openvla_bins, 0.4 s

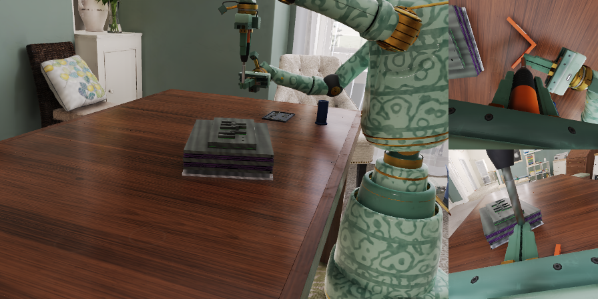R 70 -227 1464, -45 36 -82, -89 -17 42, 1. L 71 -337 1418, -4 95 31, 36 -27 89, 30. Base. Camera 391, 4 -95 -31

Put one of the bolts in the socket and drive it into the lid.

128 130 129 128 128 128 1 128 128 128 128 128 128 0 128 128 128
